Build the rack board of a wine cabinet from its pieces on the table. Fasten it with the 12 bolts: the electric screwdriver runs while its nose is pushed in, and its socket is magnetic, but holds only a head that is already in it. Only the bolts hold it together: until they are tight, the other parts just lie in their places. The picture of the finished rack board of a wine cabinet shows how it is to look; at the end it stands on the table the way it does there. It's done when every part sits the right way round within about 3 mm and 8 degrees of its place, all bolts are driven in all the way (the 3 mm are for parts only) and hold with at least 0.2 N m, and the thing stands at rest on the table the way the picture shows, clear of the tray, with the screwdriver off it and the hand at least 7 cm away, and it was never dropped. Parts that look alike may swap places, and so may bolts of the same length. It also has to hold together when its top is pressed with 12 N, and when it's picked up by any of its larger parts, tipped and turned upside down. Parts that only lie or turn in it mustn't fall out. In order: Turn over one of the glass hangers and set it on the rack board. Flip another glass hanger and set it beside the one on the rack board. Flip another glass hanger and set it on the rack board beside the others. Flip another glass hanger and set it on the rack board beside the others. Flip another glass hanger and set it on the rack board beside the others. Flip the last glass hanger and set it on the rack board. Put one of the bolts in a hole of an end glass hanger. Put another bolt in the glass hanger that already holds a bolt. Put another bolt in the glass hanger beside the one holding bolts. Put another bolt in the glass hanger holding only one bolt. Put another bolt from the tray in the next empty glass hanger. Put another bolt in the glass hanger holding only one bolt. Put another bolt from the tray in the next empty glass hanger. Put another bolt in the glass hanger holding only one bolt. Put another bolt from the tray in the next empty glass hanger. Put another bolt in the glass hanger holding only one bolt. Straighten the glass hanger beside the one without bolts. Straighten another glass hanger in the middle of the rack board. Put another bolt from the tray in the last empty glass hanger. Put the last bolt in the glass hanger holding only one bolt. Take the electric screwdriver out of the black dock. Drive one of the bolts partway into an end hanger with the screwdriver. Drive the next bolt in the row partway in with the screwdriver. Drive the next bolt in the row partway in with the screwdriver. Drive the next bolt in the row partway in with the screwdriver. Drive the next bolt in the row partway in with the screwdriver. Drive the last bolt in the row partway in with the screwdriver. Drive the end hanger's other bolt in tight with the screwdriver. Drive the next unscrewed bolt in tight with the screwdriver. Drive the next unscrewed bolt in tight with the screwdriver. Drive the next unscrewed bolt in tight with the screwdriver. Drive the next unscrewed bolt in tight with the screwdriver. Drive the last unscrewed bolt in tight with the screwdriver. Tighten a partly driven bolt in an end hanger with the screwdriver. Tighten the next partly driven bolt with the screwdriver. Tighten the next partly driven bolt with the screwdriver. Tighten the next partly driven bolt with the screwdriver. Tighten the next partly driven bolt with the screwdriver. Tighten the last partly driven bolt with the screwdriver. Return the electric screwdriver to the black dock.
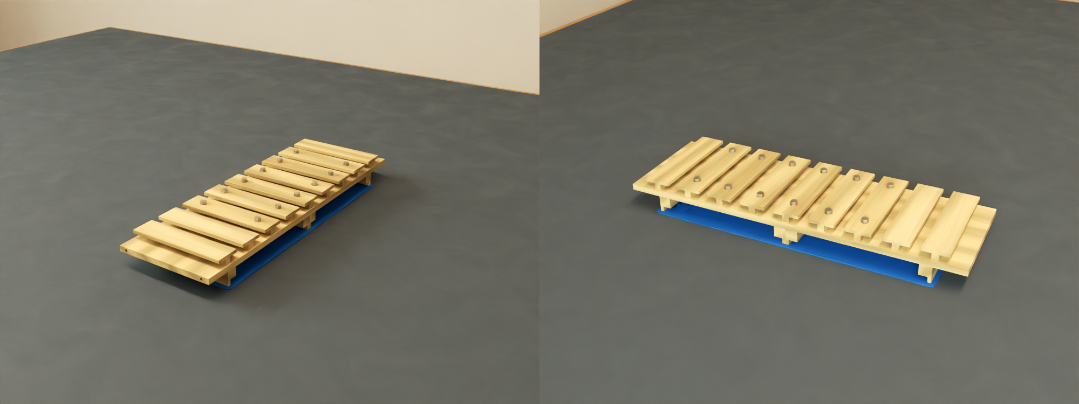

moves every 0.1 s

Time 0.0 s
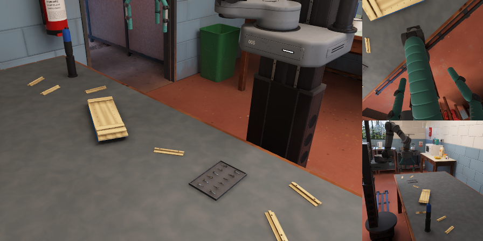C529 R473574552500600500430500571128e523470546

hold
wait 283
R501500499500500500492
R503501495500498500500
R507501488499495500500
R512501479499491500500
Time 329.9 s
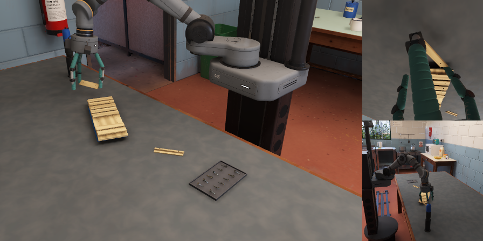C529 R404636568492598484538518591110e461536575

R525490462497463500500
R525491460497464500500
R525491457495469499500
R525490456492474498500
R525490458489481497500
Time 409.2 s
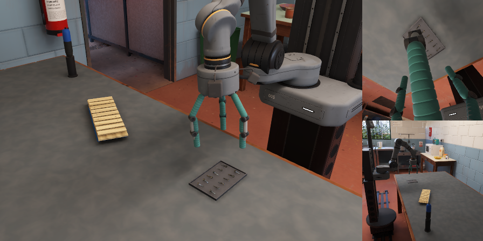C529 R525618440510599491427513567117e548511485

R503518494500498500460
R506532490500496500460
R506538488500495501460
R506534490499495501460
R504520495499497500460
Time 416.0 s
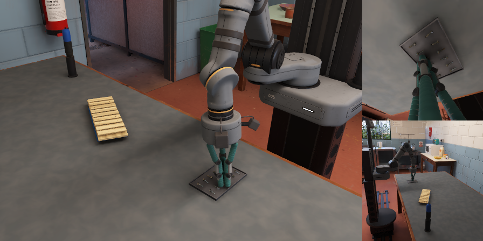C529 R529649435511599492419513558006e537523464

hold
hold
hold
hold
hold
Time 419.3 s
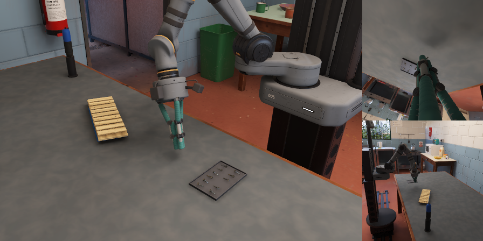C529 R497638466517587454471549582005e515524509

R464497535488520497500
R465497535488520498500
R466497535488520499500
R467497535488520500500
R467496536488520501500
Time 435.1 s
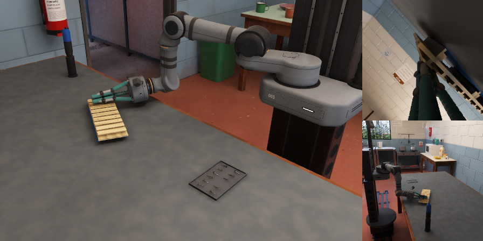C529 R418640545407511466510599504005e496574565

hold
hold
hold
hold
hold
hold
hold
hold
hold
hold
hold
hold
hold
hold
hold
hold
hold
hold
hold
hold
hold
hold
hold
hold
hold
hold
hold
hold
hold
hold
hold
hold
hold
hold
R500499501
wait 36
R500502500
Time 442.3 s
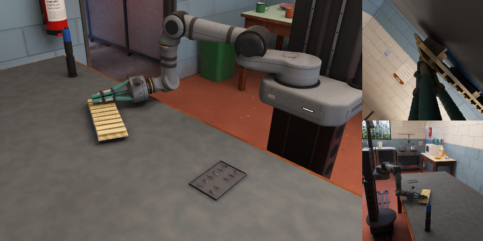C529 R418639545407511466510599504005e496574565

R500503500
hold
hold
hold
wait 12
R500500500500500500514
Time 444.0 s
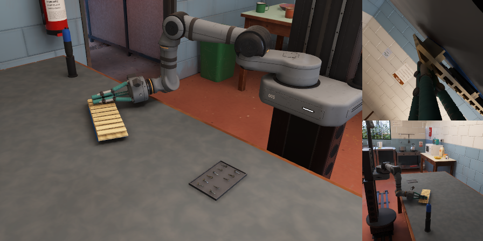C529 R418640545407511466510599504005e496574565

R500500500500500500503
hold
hold
hold
hold
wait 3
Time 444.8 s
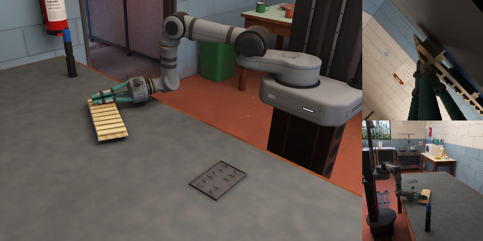C529 R418640545407511466510599504009e496574565

hold
hold
hold
hold
hold
hold
R500499500
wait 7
R500500500500500500503
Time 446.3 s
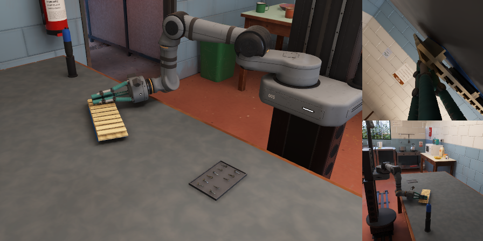C529 R418640545407511466510599504009e496574565

hold
hold
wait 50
R500499500
R500497499
R502494498500499499500
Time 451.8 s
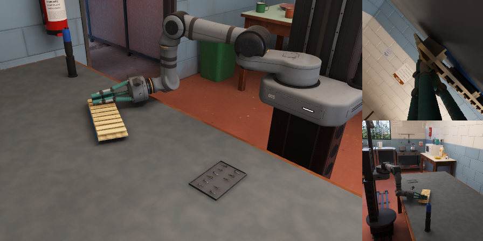C529 R418639545407511466510599504012e496574565

R506492495501498498500
R511491490502495497503
R518492481502491495500
R524494475503488493500
R529497470505485491495
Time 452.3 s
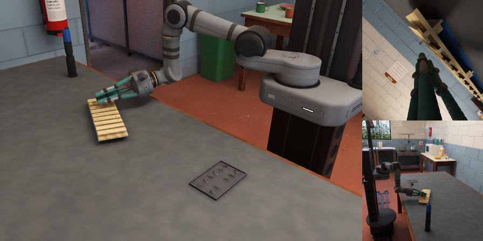C529 R426635537412519456517598509015e498563565

R532499468506483490500
R533500467507483490500
R533500466507483491500
R534500464508482491500
R534500462509482491500
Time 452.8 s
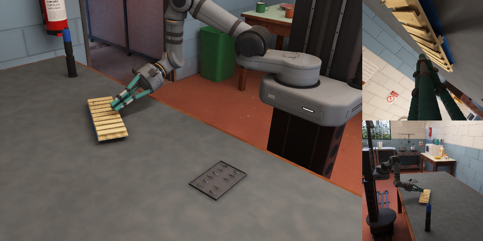C529 R443635520434540437528592528011e503548561

R533500462509482492500
R532500462509482492500
R530499462510482493500
R530499463510483494500
R532499463511483494500
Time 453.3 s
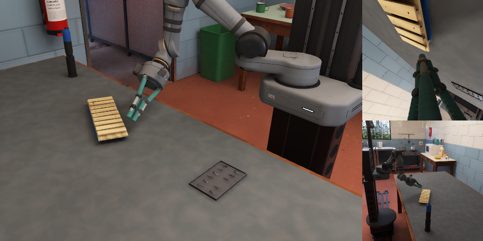C529 R458635502459558429528582551011e506535547

R533500464511483494500
R534500465511482496500
R533500467511482497500
R531499466512483497500
R530499464512483497500e516487462
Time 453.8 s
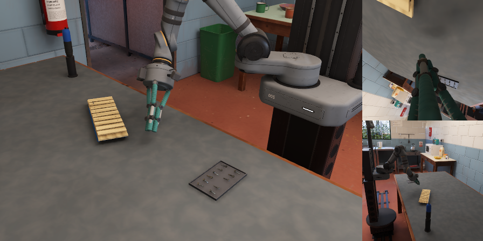C529 R478635481488576436512565575011e512525527

R532499463512483498500
R533498464511483500500
R533498463511483500500
R534500464512484501500
R535501465512484502500
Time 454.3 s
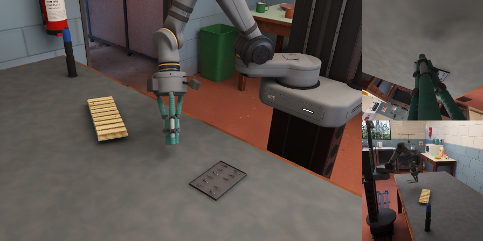C529 R495634462506588454487547587011e522519506

R536501464512483502500
R535500463512483503500
R535500463511483504500
R535500464511484504500
R534500466510485504500
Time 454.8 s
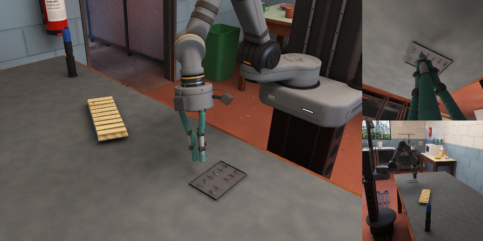C529 R514634442511597477457526586010e535517483

R529500470509486505500
R522499477507489504500
R515499485505492503500
R508500492502495502500
R503501497
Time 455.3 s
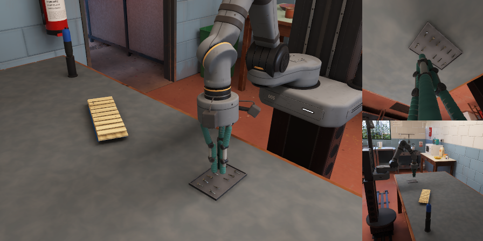C529 R525634431507599490440513579011e544517471

hold
hold
hold
hold
hold
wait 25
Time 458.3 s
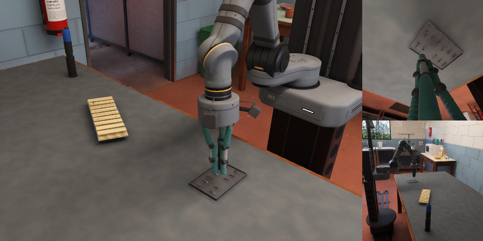C529 R525634431507599489440513579010e544517470

R500505499500499500500
R500513498500497500500
R499522497501496500500
R499527497500495500500
R500523498500496500500
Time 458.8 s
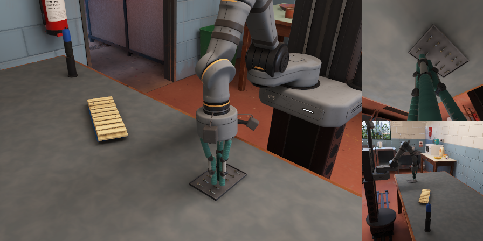C529 R525644430509599491435513575010e539521465

R500515500500498500500
R500508500
R499505500
R499503500
hold
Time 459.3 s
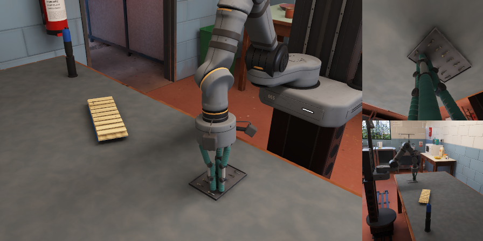C529 R524648430509599491434513574010e537524462

hold
hold
hold
hold
hold
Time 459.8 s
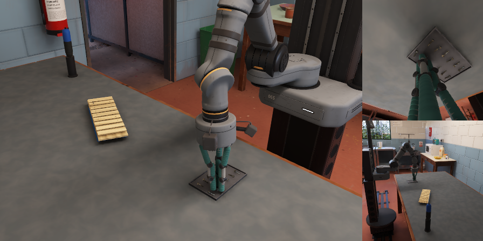C529 R525648430509599491434513574011e537524462

R500501500
hold
hold
hold
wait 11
R500497501
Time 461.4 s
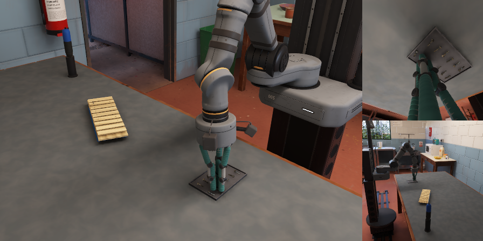C529 R525648430509599491434513574011e537524462

R500491501
R500479501
R500470500
R500469499
R499474499
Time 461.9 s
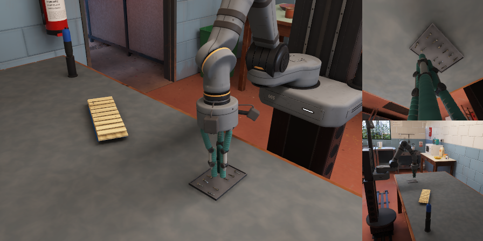C529 R525635430508599490434513574010e542518468

R499485499
hold
hold
hold
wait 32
R500499500
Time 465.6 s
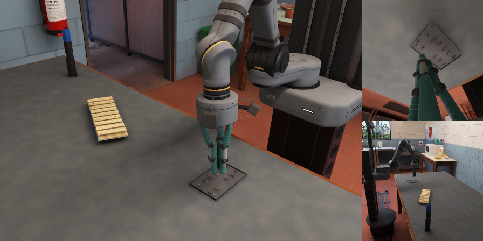C529 R524633430509599491434513574010e543517470

R500496499
R502493500
R504492503500498500500
R508495508500495500500
R513501516500491500500
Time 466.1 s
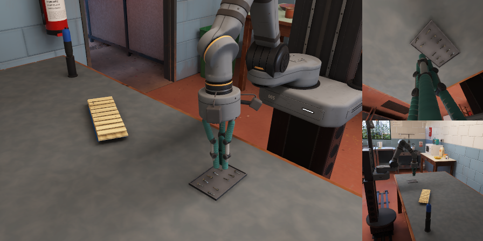C529 R526630431509599491432513572010e546516472

R516507521500488499500
R515508518500490499500
R511507512500493500500
R505504506
hold
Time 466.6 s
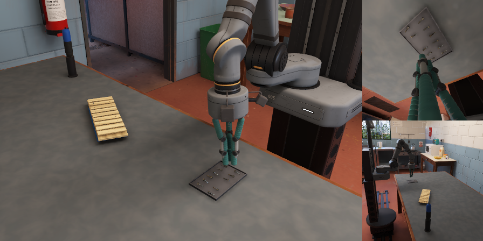C529 R533633439510599492422513561010e547514476

R500500500
hold
hold
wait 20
R500501500
R501508500
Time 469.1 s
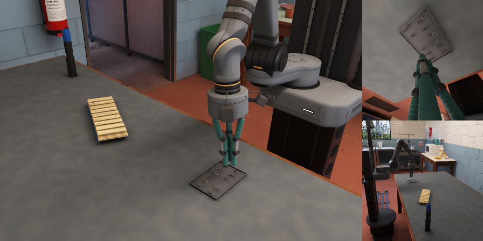C529 R533633439510599492422513561011e547514476

R501517499500501500500
R501526499499502500500
R500531500499503500500
R499525502
R499516501
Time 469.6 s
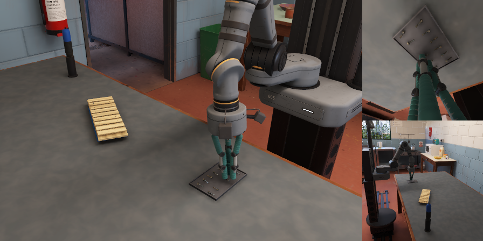C529 R533646439510599491424513564010e541520467

R500508501
R500505501
R500502500
hold
hold
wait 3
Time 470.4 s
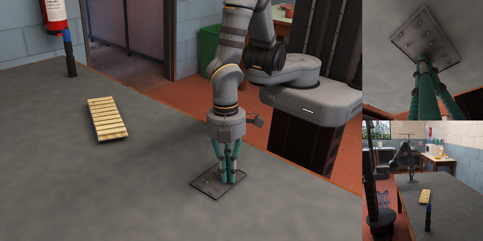C529 R533648439510599491424513564010e539521466

R500501500500500500490
hold
hold
hold
hold
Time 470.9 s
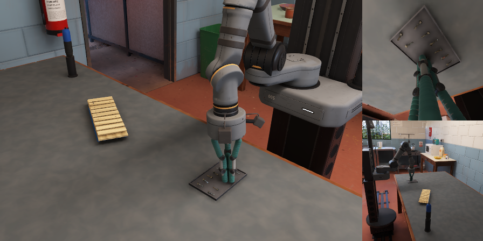C529 R533649439510599491424513564005e539521466

hold
hold
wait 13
R500499500
R500497499
R499494500
